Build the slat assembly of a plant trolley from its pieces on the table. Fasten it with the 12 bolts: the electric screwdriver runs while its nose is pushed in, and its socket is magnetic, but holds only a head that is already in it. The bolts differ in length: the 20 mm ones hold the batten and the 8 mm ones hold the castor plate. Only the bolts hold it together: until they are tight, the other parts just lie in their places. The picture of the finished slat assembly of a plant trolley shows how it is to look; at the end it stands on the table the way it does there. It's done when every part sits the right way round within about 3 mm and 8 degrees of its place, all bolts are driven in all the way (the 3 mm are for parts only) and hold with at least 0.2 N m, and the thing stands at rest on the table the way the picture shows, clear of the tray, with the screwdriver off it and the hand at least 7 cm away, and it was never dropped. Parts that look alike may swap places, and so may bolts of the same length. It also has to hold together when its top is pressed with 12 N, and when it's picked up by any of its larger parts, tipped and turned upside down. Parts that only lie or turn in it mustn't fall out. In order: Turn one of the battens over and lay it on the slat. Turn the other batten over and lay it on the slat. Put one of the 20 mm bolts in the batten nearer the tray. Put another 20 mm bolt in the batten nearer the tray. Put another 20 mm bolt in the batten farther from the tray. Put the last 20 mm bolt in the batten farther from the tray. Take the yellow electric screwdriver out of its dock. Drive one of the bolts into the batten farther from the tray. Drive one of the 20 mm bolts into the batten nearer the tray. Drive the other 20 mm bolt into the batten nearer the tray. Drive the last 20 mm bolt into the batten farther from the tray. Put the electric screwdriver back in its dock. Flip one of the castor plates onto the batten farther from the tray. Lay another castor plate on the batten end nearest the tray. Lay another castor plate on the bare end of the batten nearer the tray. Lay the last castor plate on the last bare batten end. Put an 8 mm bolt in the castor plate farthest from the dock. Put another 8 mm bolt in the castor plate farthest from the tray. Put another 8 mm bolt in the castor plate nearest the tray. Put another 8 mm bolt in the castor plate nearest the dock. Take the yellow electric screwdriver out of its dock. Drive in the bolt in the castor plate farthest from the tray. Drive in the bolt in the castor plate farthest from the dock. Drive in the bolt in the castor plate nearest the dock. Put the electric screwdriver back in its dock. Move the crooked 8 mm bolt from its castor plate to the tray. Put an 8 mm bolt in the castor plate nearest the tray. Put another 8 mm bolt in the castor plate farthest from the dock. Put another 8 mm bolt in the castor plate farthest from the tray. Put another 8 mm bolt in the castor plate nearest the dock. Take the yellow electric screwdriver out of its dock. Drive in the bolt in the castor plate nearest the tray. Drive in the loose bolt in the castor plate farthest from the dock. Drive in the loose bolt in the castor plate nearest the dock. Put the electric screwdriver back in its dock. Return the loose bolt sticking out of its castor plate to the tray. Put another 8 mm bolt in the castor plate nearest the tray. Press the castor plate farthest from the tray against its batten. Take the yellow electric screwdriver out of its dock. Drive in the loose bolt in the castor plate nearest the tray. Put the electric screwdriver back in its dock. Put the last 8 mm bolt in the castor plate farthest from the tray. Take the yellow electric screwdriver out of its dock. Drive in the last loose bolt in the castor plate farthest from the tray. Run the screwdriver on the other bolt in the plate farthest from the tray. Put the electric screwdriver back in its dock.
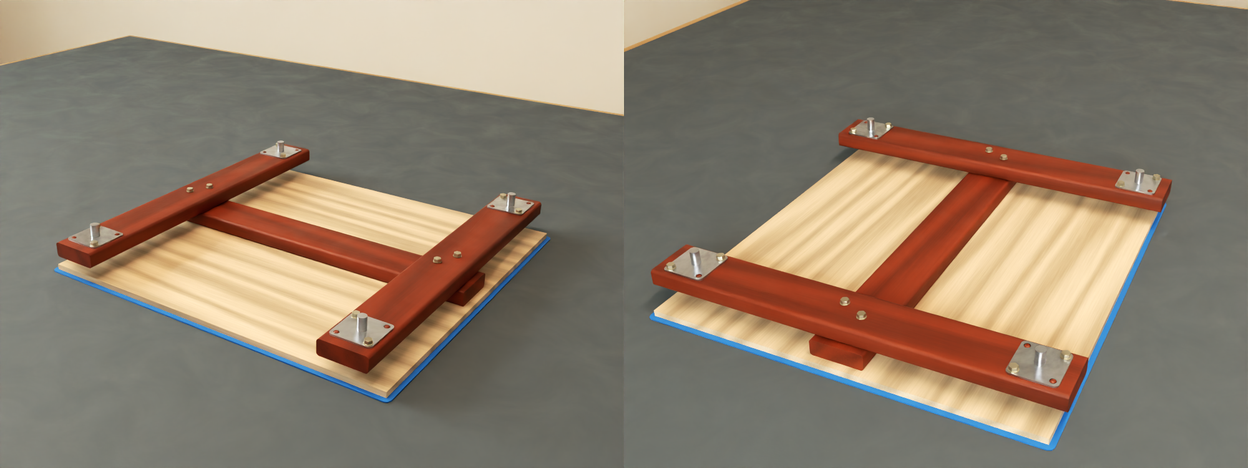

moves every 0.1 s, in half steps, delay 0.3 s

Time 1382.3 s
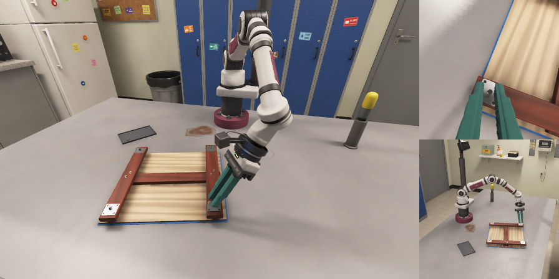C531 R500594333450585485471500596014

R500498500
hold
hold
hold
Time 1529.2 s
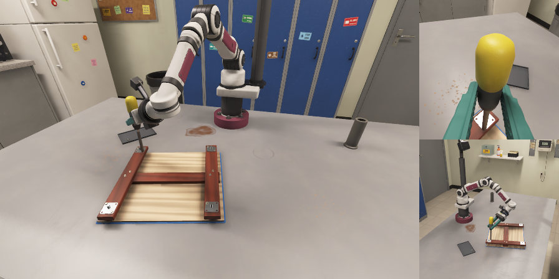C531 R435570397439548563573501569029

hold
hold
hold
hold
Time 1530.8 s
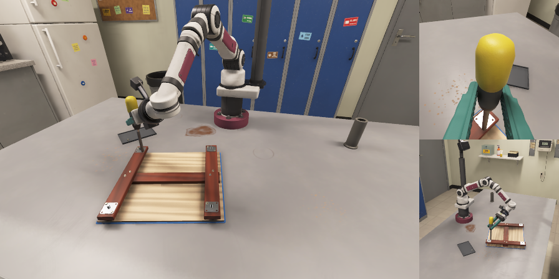C531 R435570397439548563573501569029

hold
hold
hold
hold
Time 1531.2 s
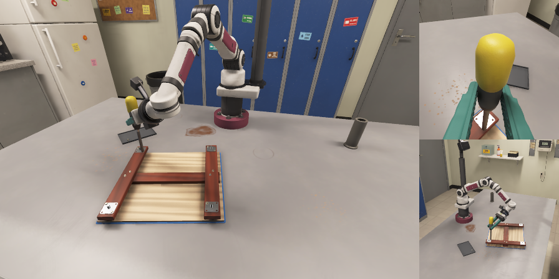C531 R435570397439548563573501569029

hold
hold
hold
hold
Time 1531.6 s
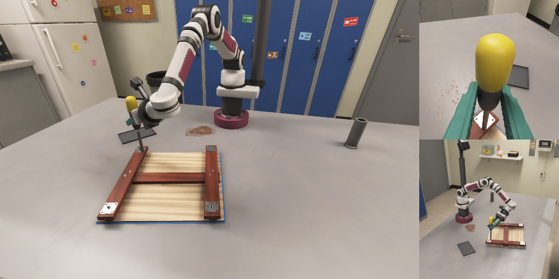C531 R435570397439548563573501569029

hold
hold
hold
hold
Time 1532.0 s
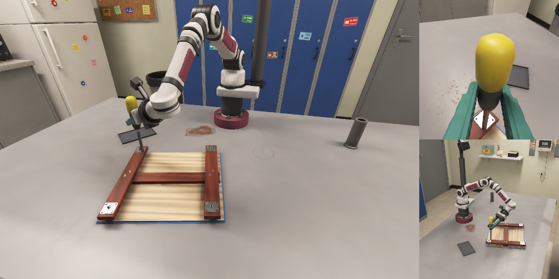C531 R435570397439548563573501569029

hold
hold
hold
hold
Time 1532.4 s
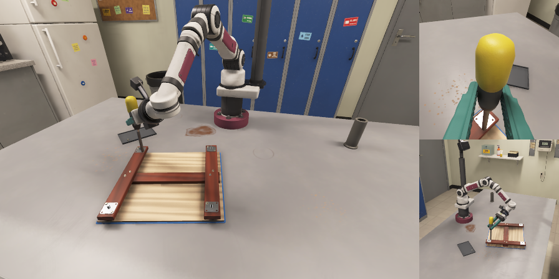C531 R435570397439548563573501569029

hold
R500502500
R500498500
R500498500
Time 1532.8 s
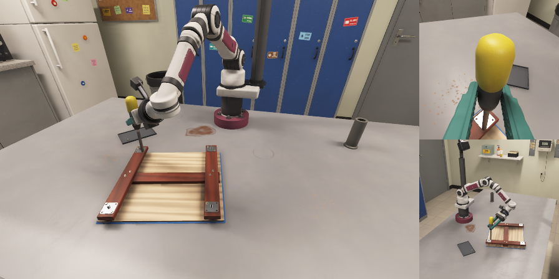C531 R435570397439548563573501569029

R500498500
hold
hold
hold
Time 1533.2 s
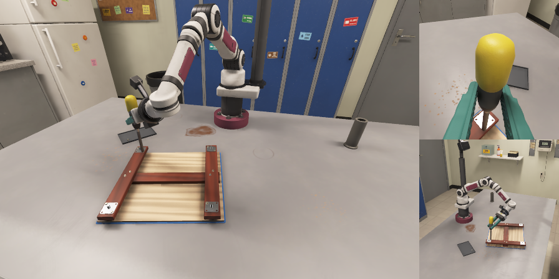C531 R435570397440548563573500569029

hold
hold
hold
hold
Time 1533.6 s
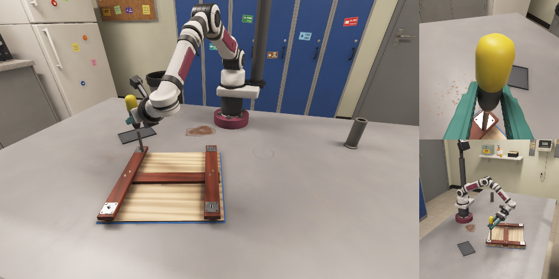C531 R435570397440548563573500569029

hold
hold
hold
hold
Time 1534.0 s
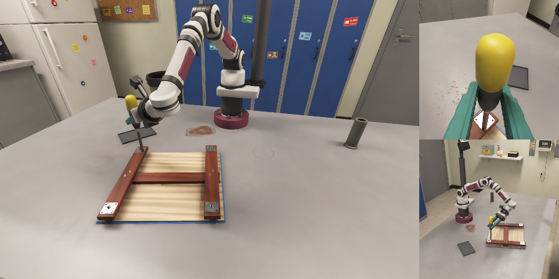C531 R435570397439548563573500569029

hold
hold
hold
R500500500500498500500
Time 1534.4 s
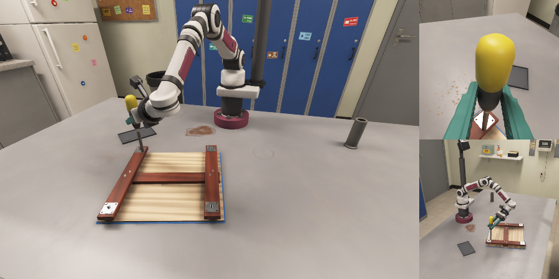C531 R435570397439548563573500569029

R498500500500492500500
R498500498500484500500
R498500498500476500500
R496502498500470500500
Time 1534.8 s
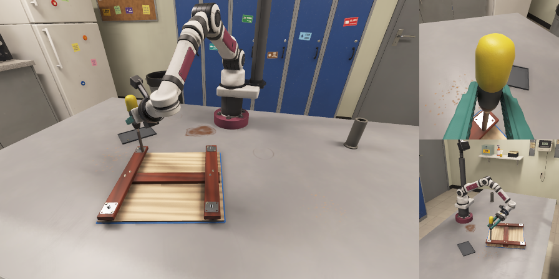C531 R435570397438548562571501571029

R498502498500468500500
R500500496500472500500
R500500496502478500500
R500502498502484498500
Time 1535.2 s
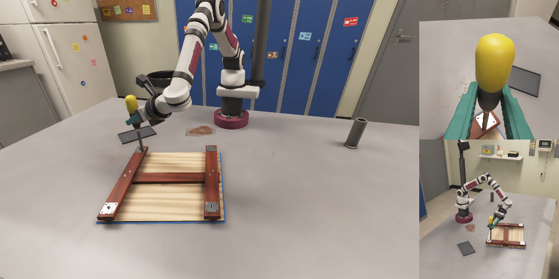C531 R435570397426548547554501584029

hold
hold
hold
hold
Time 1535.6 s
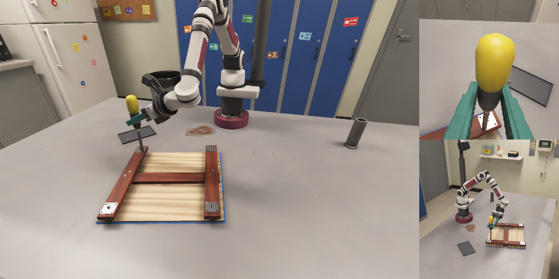C531 R435570396421548537543501590029

hold
hold
hold
hold
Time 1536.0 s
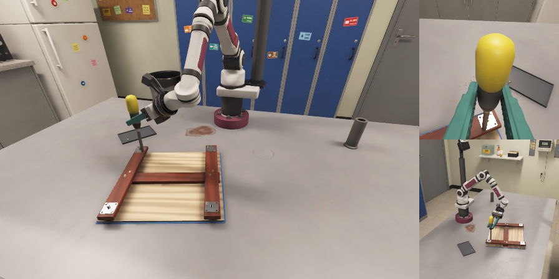C531 R435570396421548538543500590029

hold
hold
hold
hold
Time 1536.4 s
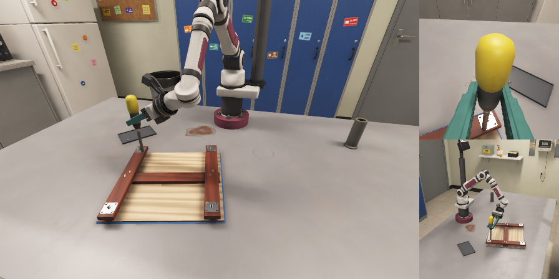C531 R435570396421548538543500590029

hold
hold
hold
hold
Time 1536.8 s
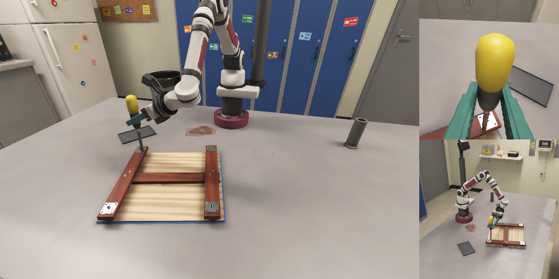C531 R435570396421548538543500590029

hold
hold
hold
hold
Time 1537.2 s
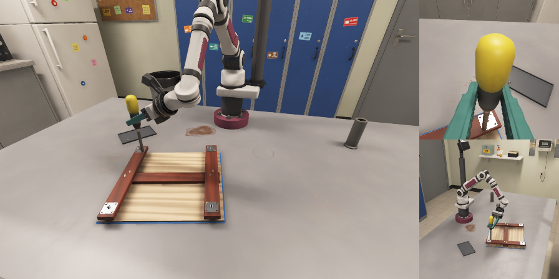C531 R435570396421548538543500590029

hold
hold
hold
hold
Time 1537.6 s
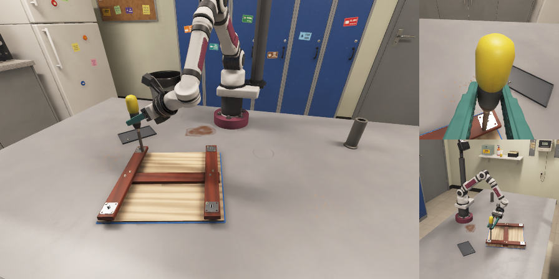C531 R435570396421548538543500590029

hold
hold
hold
hold
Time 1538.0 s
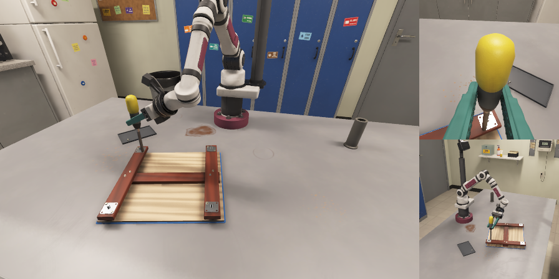C531 R435570396421548538543500590029

hold
hold
hold
hold
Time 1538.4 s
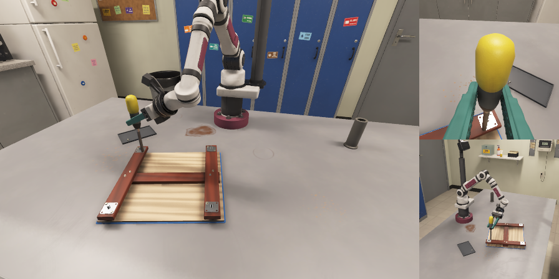C531 R435570396421548538543500590029

hold
hold
hold
hold
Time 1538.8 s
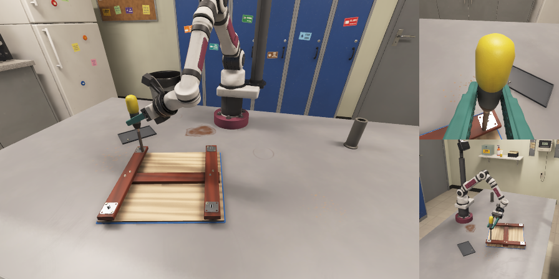C531 R435570396421548538543500590029

hold
hold
hold
hold
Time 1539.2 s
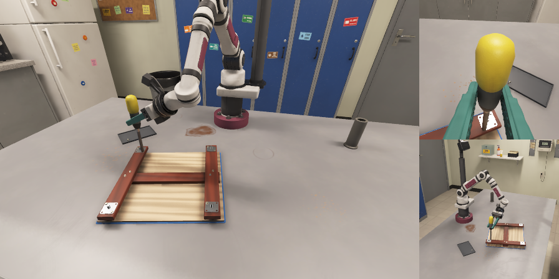C531 R435570396421548538543500590029

R500502502500502498500
R500502502500508498500
R500500502500516498500
R500500504500524500500
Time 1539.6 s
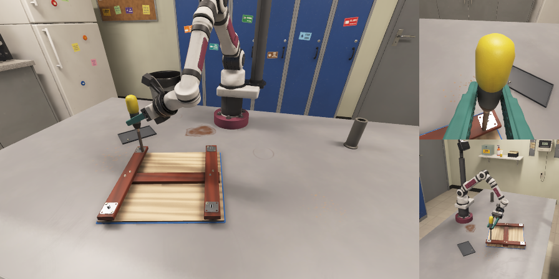C531 R435570396421548538543500590029

R502500504500530500500
R502500504500534500500
R502500504500532502500
R502502504498524502500
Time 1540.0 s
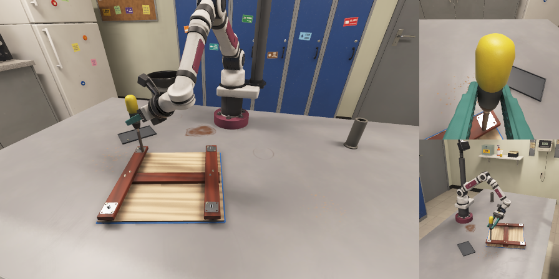C531 R435570397429548551558500582029

R500504504498516500500
R500506502500508500500
R500506500
R500506500
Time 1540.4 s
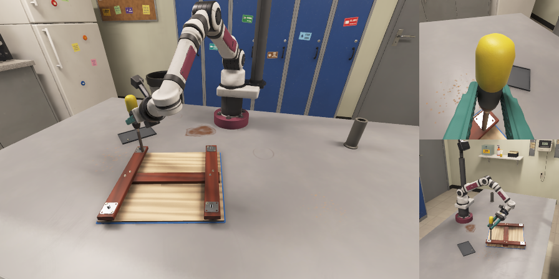C531 R435570397438549562571500570029

R500506502
hold
hold
hold
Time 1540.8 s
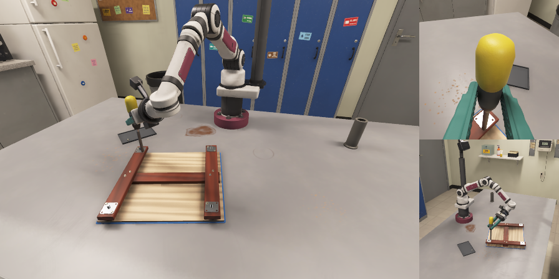C531 R435570397439548563572500569029

hold
hold
hold
hold
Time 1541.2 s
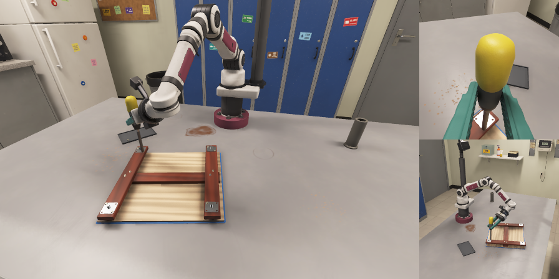C531 R435570397440548563573500569029

hold
hold
hold
hold
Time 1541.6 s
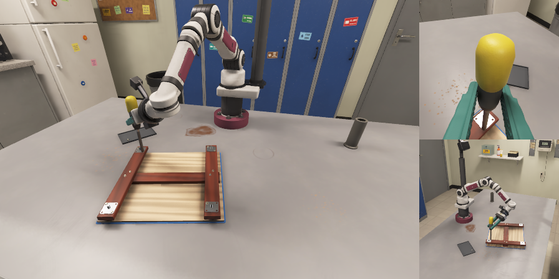C531 R435570397440548563573501569029

hold
hold
hold
hold
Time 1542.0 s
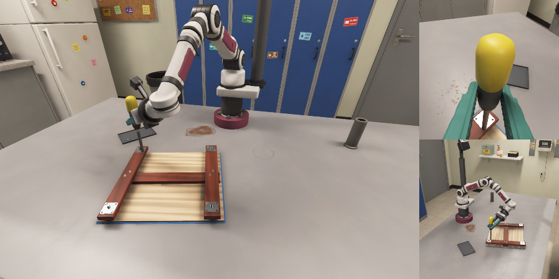C531 R435570397440548563573501569029

hold
hold
hold
hold
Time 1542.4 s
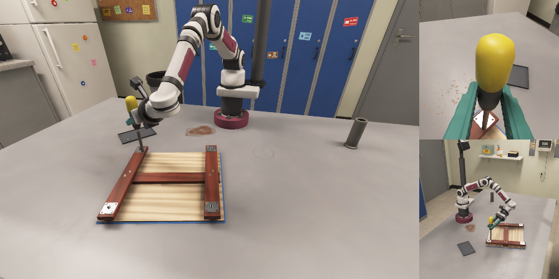C531 R435570397440548563573501569029

hold
hold
R498502502
R498498502
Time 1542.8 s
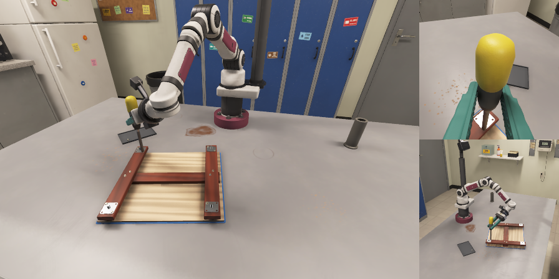C531 R435570397440548563573501569029

R500494500
R500490500
R500482500
R496474502
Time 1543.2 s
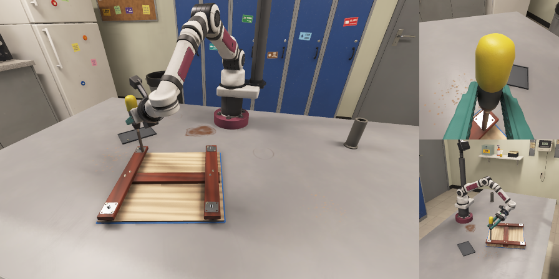C531 R435570397440549563573500569029

R493476509
R485480515
R476490524
R472500524
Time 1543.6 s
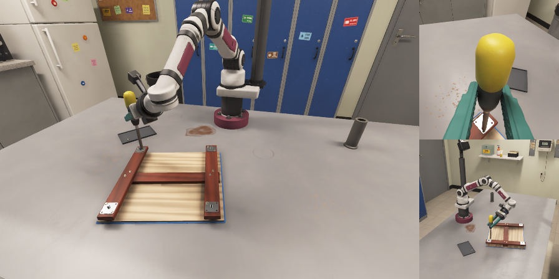C531 R434566398440549563573500569029

R479510519
R489516513
R496520506
R500518502
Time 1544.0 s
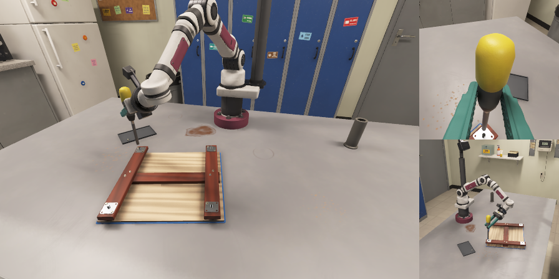C531 R429565403440549564573500569029

R502512500
R500508500
R500508500
R500510500
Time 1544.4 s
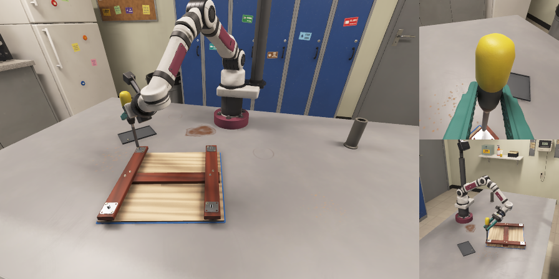C531 R429569404440548564573500569029

R500510500
hold
R498508500
R498508502
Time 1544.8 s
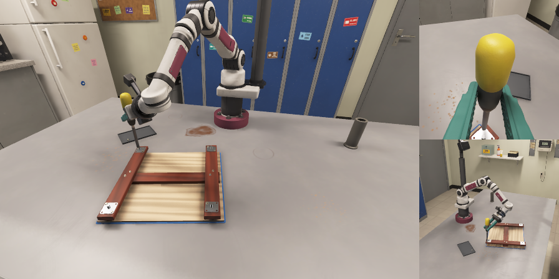C531 R429570404440549564573500569029

hold
R498508502
hold
hold
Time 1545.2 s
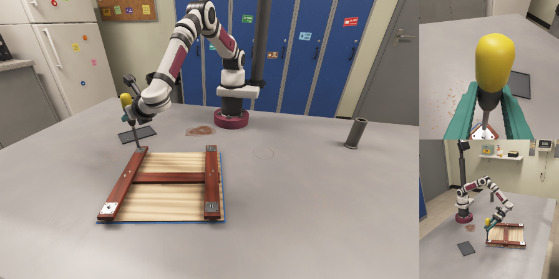C531 R429570403439548563573501569029

hold
hold
hold
hold
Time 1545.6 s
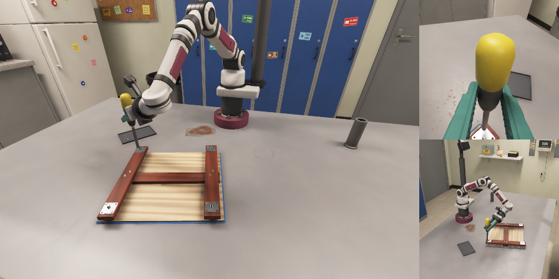C531 R429570403439548563572500570029

hold
hold
hold
hold
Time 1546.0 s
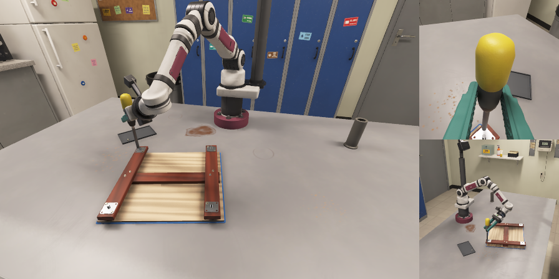C531 R429571403440548564573500569029

hold
hold
hold
hold
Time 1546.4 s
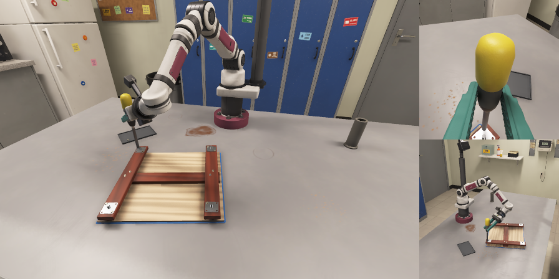C531 R429571403440548564573500569029

hold
hold
hold
hold
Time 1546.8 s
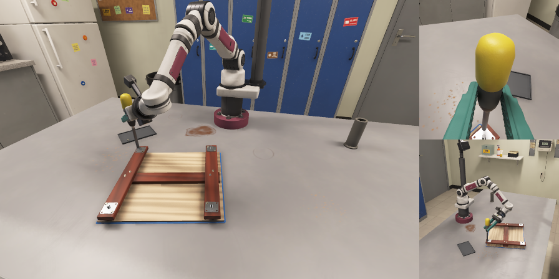C531 R429571403440548564573500569029

hold
hold
hold
hold
